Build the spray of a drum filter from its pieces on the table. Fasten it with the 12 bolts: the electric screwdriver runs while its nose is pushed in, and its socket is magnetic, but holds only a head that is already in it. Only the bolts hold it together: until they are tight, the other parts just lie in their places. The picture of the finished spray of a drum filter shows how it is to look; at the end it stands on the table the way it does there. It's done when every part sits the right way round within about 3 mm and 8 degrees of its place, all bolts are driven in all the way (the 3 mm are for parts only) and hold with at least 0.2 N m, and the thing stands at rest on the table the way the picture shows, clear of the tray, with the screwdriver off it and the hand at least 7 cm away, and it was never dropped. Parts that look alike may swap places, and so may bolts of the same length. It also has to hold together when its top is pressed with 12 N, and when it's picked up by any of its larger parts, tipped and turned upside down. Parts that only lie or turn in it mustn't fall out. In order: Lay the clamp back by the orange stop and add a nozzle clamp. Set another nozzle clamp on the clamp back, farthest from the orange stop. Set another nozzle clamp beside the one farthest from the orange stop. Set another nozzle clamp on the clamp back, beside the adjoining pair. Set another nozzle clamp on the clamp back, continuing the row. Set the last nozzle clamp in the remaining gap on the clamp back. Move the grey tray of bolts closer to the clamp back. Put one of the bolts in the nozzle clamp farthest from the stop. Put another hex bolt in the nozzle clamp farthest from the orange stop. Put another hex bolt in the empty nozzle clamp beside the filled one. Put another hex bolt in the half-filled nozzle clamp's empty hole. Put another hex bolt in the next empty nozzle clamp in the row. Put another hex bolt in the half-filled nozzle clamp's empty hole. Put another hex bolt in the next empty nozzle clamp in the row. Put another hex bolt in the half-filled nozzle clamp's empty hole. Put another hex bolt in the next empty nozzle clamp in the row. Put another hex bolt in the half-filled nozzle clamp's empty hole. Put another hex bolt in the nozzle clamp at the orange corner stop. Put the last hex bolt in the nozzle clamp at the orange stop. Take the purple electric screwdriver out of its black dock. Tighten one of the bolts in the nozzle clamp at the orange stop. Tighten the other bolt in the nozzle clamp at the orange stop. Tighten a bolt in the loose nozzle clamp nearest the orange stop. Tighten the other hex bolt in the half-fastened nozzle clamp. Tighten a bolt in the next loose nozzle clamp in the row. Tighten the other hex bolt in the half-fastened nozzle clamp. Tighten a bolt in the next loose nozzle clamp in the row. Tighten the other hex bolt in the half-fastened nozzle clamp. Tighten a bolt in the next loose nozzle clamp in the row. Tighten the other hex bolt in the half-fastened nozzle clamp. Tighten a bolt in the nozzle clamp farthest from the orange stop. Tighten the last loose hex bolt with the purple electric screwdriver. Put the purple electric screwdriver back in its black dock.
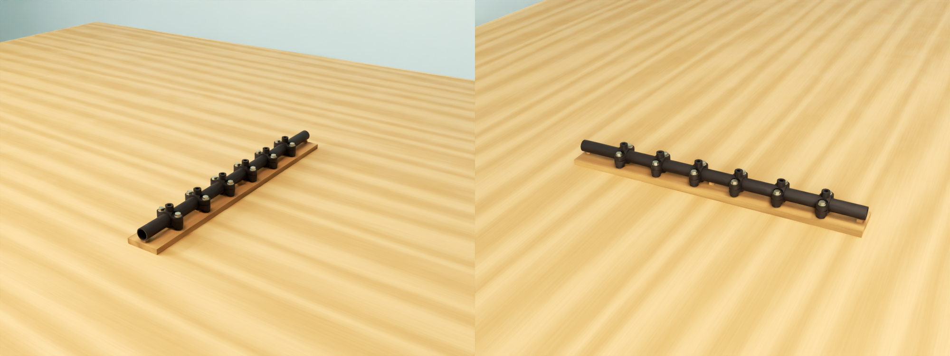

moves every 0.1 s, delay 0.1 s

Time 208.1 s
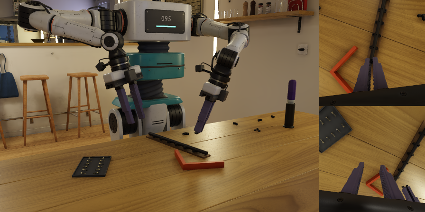C511 R472557487521598496570488571041e391471513 L533571500474597505556510582007e580484564

R456502479504513513500 L497510495494513488500
R459502481503512511500 L498511497495513487500
R465502483502511510500 L498511498496512487500
R472501486501509509500 L498511498497511489500
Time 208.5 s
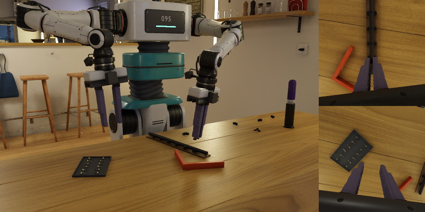C511 R455558480504600498582498557041e390471514 L532575498494600501572504569007e572483560

R481501490501506506500 L499512499498509492500
R490501495500503503500 L499513500499505495500
R496500498 L500510500500502498500
R499500500500501501500 L500506500
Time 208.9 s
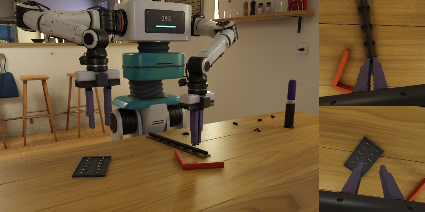C511 R451558478500600498585501553041e390471514 L531580498500600500577500564007e567485559

hold
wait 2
L500500500
hold
R500498500 L500499500
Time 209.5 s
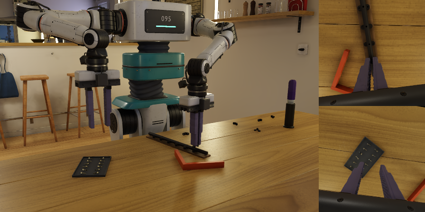C511 R451558478500600499585501552041e390471514 L531581498500600500577500564007e567485559

hold
L500499500
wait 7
L500501500
L500502500
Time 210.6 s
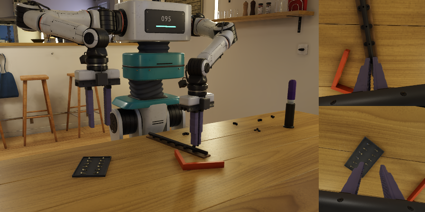C511 R451557478500600499585501552041e390471514 L531580498500600500577500564007e567485559

L500504500500501499500
L500504500
L500504500
hold
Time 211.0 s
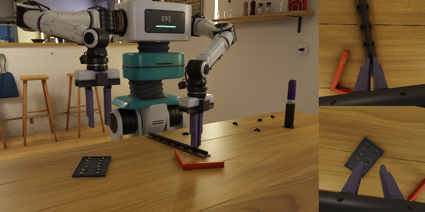C511 R451557478500600499585501552041e390471514 L531582498501600501577499563007e566486559

L500501500
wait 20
L500500500500500500514
L500500500500500500508
hold
hold
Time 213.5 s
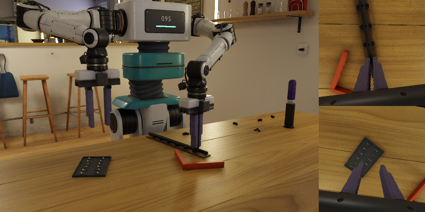C511 R451557478500600499585501552041e390471514 L531582498501600500577499563012e566486559

hold
hold
L500499500
L499494500
L499488503500501500526
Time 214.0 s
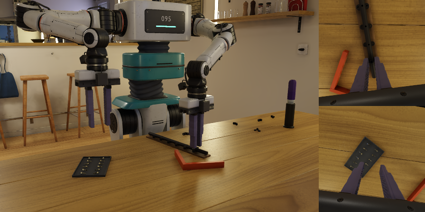C511 R451557478500600499585501552041e390471514 L531582498501600501577499563015e566485559

L499481514500504500500
L499478526500507500500
L498482539500510501500
L496490550500512501500
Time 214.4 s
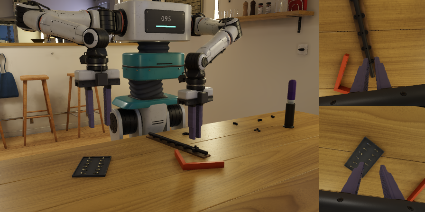C511 R451557478500600499585501553041e390471514 L531574506501600499582500557031e577477562

L496496555501512500500
L495499555501512500500
L496502553501513500500
L497505551501512500500
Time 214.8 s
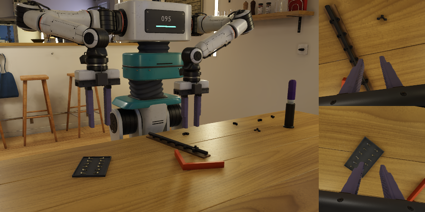C511 R451557478500600499585501553041e390471514 L528572533500600498593500538041e588471567

L498512546501511500500
L497518537501510500500e503505502
L498521523501507500500
L499521511501505500500
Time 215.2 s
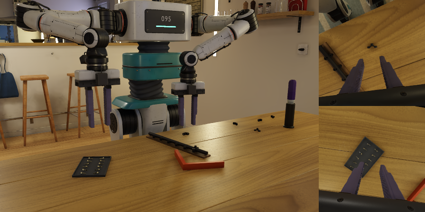C511 R451558478500600499585501553041e390471514 L528578548500600499597500525041e590473568

L500517505
L499512502
hold
L500501500
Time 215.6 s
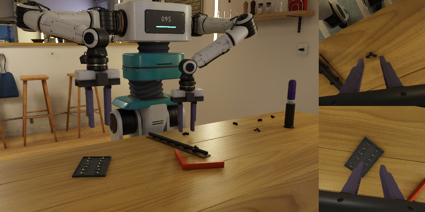C511 R451557478500600499585501552041e390471514 L527584550500600499598500522041e589477568

hold
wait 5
L500501500
L500504500
L500507500
